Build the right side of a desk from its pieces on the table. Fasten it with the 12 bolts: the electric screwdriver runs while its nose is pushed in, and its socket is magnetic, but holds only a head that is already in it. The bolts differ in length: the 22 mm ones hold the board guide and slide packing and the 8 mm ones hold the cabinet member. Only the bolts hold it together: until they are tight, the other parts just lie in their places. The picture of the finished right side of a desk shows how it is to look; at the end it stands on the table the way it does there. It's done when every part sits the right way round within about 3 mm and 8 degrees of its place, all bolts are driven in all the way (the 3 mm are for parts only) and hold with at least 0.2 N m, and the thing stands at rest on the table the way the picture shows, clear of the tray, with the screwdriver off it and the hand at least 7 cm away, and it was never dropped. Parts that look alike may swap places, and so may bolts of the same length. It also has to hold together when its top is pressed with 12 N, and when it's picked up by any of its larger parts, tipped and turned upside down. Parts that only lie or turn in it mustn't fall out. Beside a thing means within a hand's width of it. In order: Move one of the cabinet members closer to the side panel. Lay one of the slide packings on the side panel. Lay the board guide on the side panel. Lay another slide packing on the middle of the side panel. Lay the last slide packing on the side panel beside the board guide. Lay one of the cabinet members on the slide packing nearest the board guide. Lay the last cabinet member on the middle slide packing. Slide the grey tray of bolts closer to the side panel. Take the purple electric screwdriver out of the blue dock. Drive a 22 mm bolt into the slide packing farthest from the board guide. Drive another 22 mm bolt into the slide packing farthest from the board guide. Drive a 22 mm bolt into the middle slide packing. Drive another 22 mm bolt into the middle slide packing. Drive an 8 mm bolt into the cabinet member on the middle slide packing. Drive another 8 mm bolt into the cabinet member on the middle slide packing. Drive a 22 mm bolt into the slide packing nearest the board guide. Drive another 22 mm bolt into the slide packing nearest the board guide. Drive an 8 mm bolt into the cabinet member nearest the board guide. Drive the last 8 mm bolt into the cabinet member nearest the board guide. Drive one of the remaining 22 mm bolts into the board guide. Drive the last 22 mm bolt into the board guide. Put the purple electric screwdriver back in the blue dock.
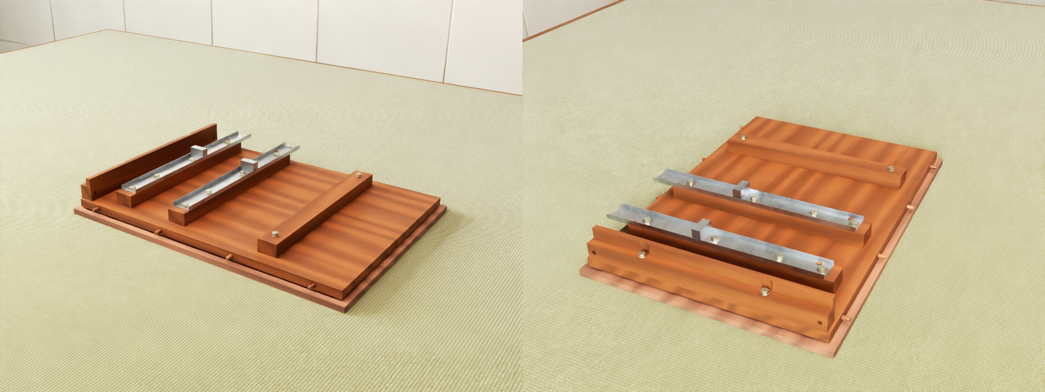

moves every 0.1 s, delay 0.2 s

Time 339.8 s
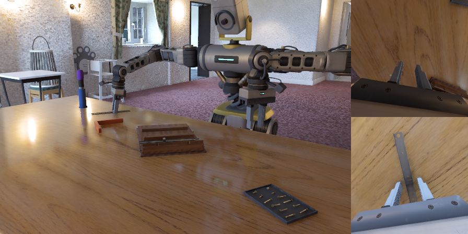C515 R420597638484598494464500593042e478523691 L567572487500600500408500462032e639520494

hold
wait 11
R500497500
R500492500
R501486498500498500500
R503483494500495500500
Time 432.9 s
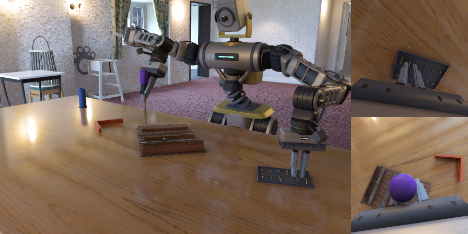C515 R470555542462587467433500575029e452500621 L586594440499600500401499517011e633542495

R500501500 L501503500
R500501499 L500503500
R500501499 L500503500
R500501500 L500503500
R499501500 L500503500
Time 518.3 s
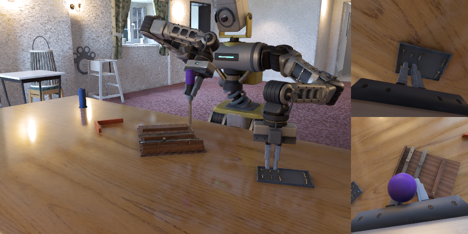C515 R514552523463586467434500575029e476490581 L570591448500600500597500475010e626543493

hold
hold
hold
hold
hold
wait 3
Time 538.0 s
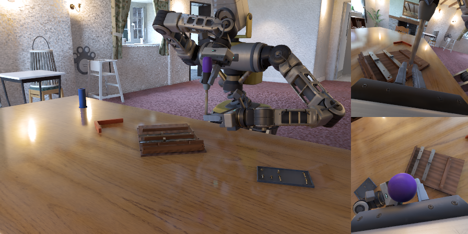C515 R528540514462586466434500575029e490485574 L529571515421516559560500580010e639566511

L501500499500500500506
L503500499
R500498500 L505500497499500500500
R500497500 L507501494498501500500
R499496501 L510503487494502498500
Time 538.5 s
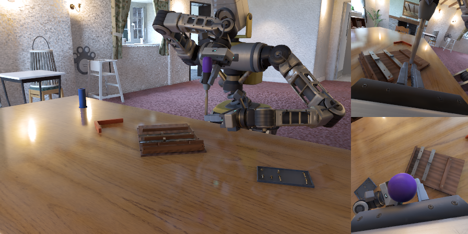C515 R528540514462586466434500575029e490485574 L530571515421516559560500580010e640566511

R497495501 L513504480489502497500
R491499503 L516507472483503496500
R483505506 L518510465477505494500
R474513508 L518511460473508493500
R468519510 L519511458471510492500
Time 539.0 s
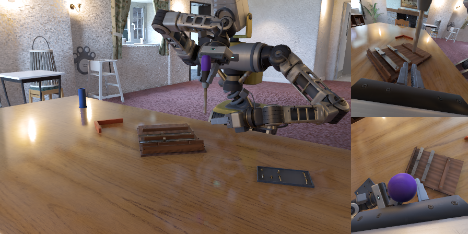C515 R525539515462586466434500575029e487486576 L537574504425532558564514576010e641559506

R466523511e473509516 L520511456471511491500
R468524510 L521511454472512490500
R475521508 L522510454474514489500
R482516506 L522508455475515489500
R490510503 L522507455475516488500
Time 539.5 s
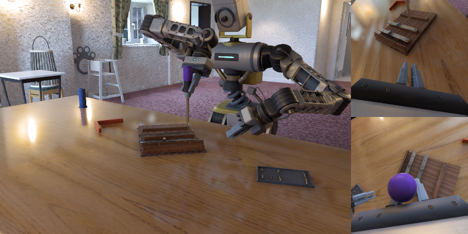C515 R508551520462586466434501575029e473491584 L548580480444571544581535547010e634550499

R497506502 L521509455476517487500
R500503501 L520510456478519486500
L521510456479519485500e481484491
L521510458481518485500
L519510462484517486500
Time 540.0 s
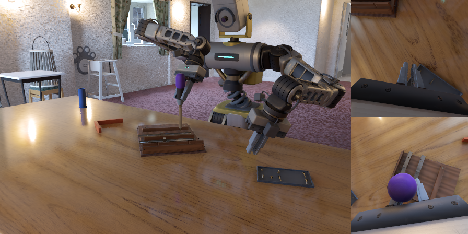C515 R505556522462586466434500575029e471493585 L560585455476595520597524503010e624542493

L514510470488513488500
L509509478492509492500
L504508488495505496500
L499506496
L498504499499501500500
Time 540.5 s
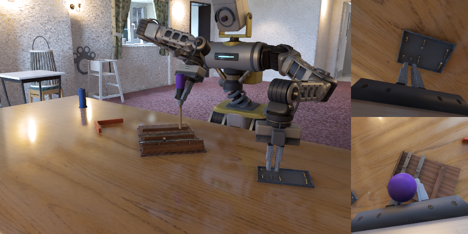C515 R505556522462586466434500575029e471493585 L569589438499600501597501476010e618539491

hold
hold
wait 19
L500500501
R501501500 L501501503
R501503500 L502503505
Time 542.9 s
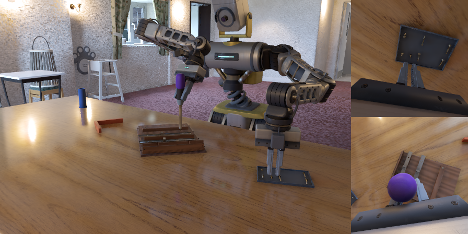C515 R505556522462586466434500575029e471493585 L568591438499600500597501475010e617540491

R502504501 L502505505
R502503501 L501506506
R501503500 L501505504
R500503500 L501504502
R500502500 L500505501
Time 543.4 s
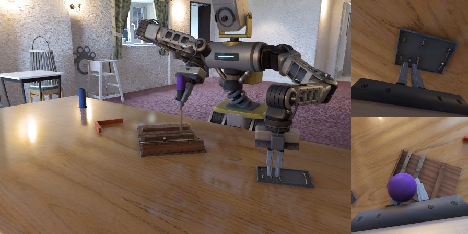C515 R506558522462586466434500575029e471494584 L569593441499600500597501475010e620541492

R500502500 L499505501
L499504500
R499501500 L500503500
L500503500
R499500500 L500502500
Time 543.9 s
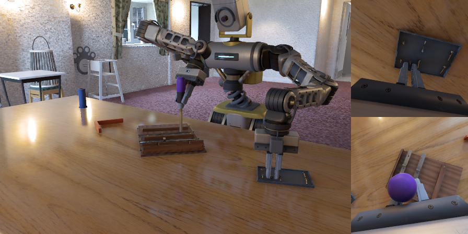C515 R505559522462586466434500575029e471495583 L569595441499600500597501475010e620542492

R499501500 L500502500
R499501500 L500502500
R500502500
R501503501 L499501500
R501503501
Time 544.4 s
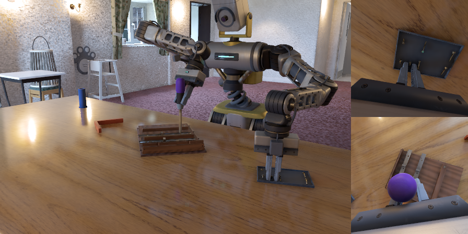C515 R505560521462586466434500575029e471495583 L569596441499600500597501475010e620543492

R501503501 L500501500
L500501499
hold
R500503500
hold
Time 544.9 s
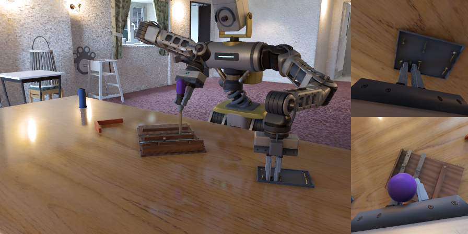C515 R505561522461585465434501575029e471496583 L569597441499600500597501475010e619543492

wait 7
R500503501 L500501500500500500490
R500504501
hold
hold
hold
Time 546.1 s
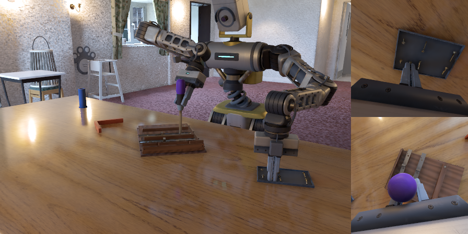C515 R505561522461585465434501575029e471496583 L569597441499600500597501475002e619543492

R500504501
L500500500
R499505500 L500497499
L499492501501499500500
R500504500 L497487505502497502500
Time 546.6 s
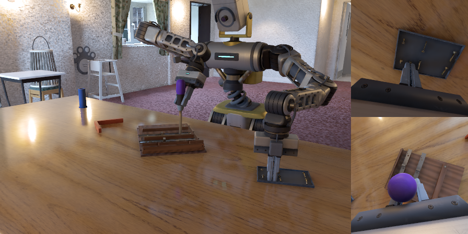C515 R505561522461585465434501575029e471496583 L569597441499600500597500475002e619543492

R500504500 L494485513505494505500
L489485522509489509500
L483488532514485513500
L478491541518482516500e518508505
R500504501 L476493546522480516500
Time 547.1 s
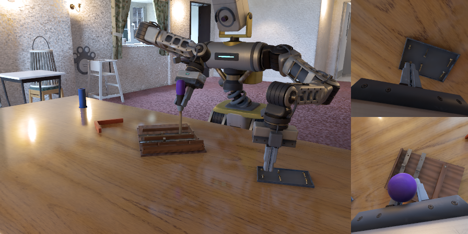C515 R505561522462586466434500575029e471496583 L565589448488599509598513488002e624543493

R500505500 L475491548524479516500
L474490549526480515500
L474491549527482514500
L474492549528483512500
L474492548529485511500
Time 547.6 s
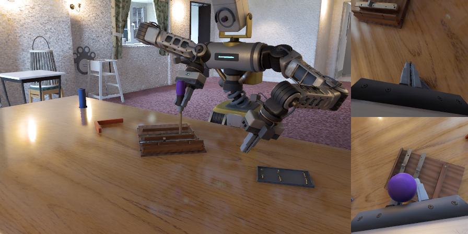C515 R505562522461586466434500575029e471497583 L552584474453580537587535534002e634551499

L474491547529487511500e511517514
L474490546530489510500
L475490544529490508500
L477492542528492507500
L482493536524494506500
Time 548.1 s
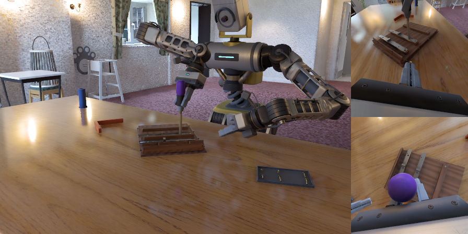C515 R505562522461586466434500575029e471497583 L538579499429543556568521571002e639561506

R500504501 L487494525517496505500
L491495515511498503500
L495496508
L499498504
R500504501 L500500501500500500500
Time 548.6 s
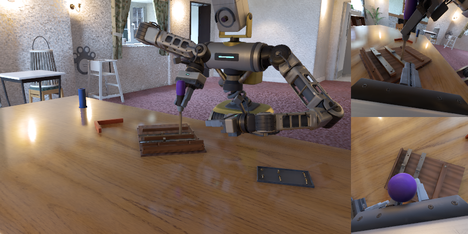C515 R505562522461585465434500575029e471497583 L530576514421516560560500580002e638568512

hold
R500505501
R500505500
hold
hold
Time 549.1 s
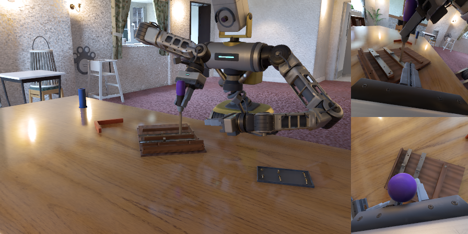C515 R505562522462585465433500574029e471497583 L530575515421516560560500580002e638568512

R500505501
hold
hold
hold
hold
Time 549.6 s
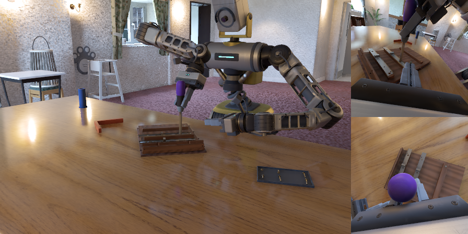C515 R505562522461585465434501575029e471497583 L530575515421516560560500580002e638568512

hold
hold
hold
hold
hold
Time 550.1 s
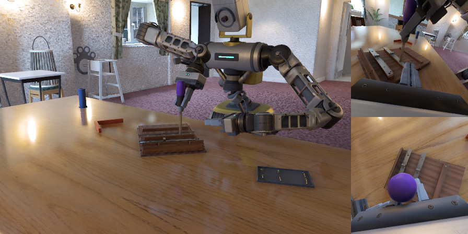C515 R505562522461585465434501575029e471497583 L530575515421516560560500580002e638568512

hold
hold
R500500500e501496500
R501484500
R502472499
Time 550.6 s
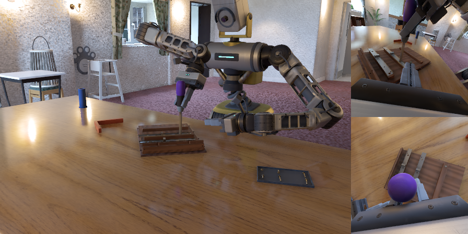C515 R505562522461585465434501575029e471496583 L530575515421516560560500580002e638568512

R503473499
R506481498
R513483495
R522480492
R531477488e527487485
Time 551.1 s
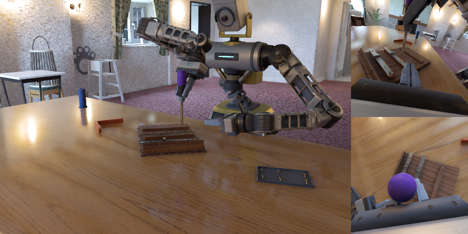C515 R507551521462586466434500575029e474491583 L529576515421516560560500580002e638568512

R536477487
R534481489
R527487492
R518494495 L500500500
R511499497
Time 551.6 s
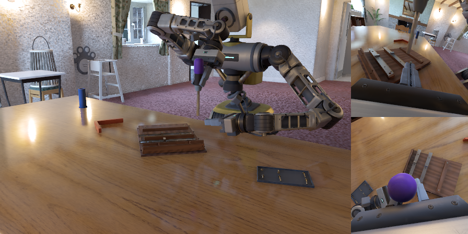C515 R524540515462586466434500575029e488486575 L530575515421516560560500580002e638568512

R506502499
R502503500
hold
hold
hold
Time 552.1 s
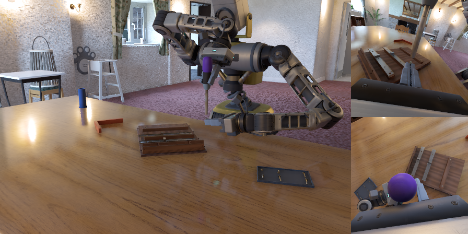C515 R528540514462586466434500575029e490486574 L530575515421516560560500580002e638568512

R500500501
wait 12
L500498500
L501497500
L501496501
hold
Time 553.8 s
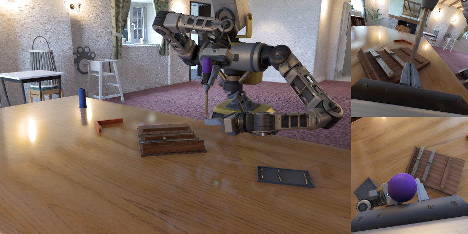C515 R528541514462586466434500575029e490486574 L530575515421516560560500580002e639568512

L500498501
L500498501
L500498500
L499498500
L499498500
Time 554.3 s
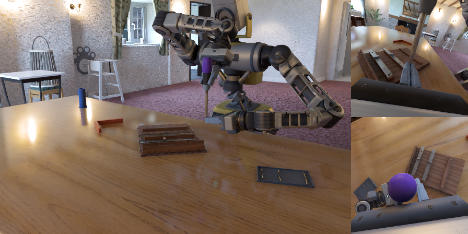C515 R528541514462586466434500575029e490486574 L530574515421516560560500580002e639567511

L500498501
L500498501
L500498501
L500497500
L500496500
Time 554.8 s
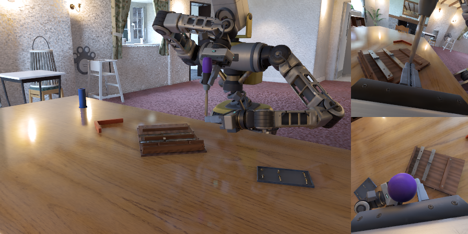C515 R528540514462586466434500575029e490486574 L530573515421516559560500580002e639567511

L499495500
L499494501
L499495500
L499496500
L499496500
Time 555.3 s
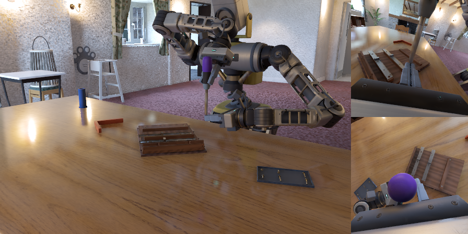C515 R528540514462586466434500575029e490486574 L529572515421517559560500580001e639566511

L499495500
R500503500
hold
L500497500
L500498500
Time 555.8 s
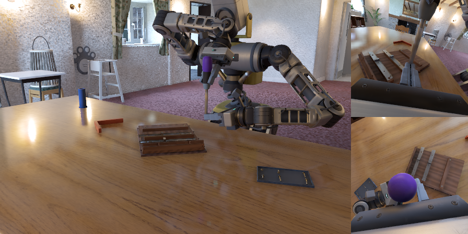C515 R528540514461586466434500575029e491485574 L529571515421517560560500580002e638566510

R500503500 L500500500
L500501500
L501502500
L501503500
hold
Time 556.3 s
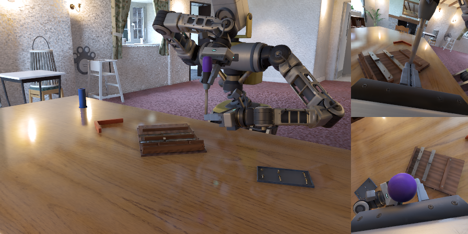C515 R528540514462586466434500575029e490486574 L529571515421516560560500580002e639567511

L500501500
hold
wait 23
L500500500500500501515
L500501500500500501508
hold
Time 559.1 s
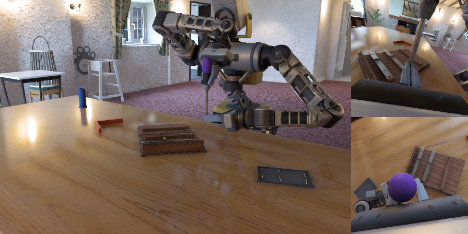C515 R528541514462586466434501575029e490486574 L529572515421516560560500580002e638567511

hold
L501501500
L502500499
L503499497
R500497500 L505500496499500500500
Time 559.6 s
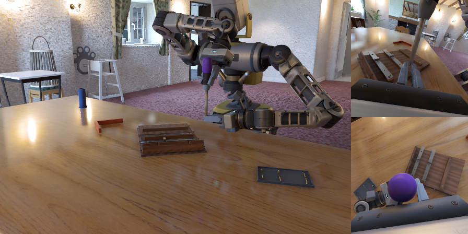C515 R528541514462586466434500575029e490486574 L529572515421515560560500580010e639567511

R500496501 L508501494496501501500
R498495501 L511501491491503503500
R494495501 L513502489484504506500
R486499502 L513503488477506508500
R476504504 L512505487472508510500
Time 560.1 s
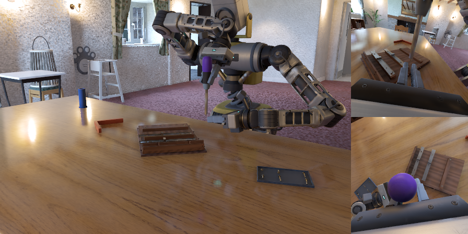C515 R528539514462586466434500575029e489485574 L534572512422519560562510577010e641565511

R465508505e475503516 L511505486469509511500
R458512506 L512506486468510511500e503491495
R455516507 L511505485468512511500
R455520506 L510505485469514511500
R459520505 L510506484469515511500
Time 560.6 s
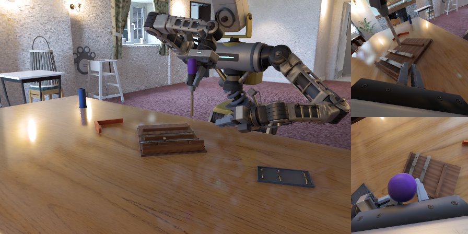C515 R510544517462586466434501575029e475489583 L540575504427537557566559547010e643561509

R465517505 L512507484469516510500
R475514504 L512505486470518509500
R485512503e492504507 L512503487471519509500
R493508501 L512504486471520509500
R498504500 L512505485472521508500
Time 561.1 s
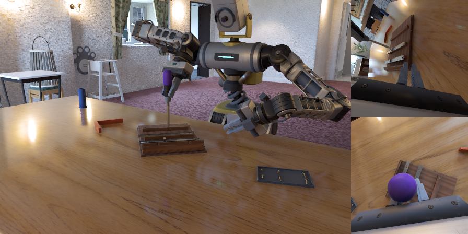C515 R492554519462586466434500575029e465495591 L546578496435556551557581484010e642559507

R500502500 L512505485473522507500
L512504485473524507504
L513505485474525507500
L513506485475525506497
L512505485476526505500
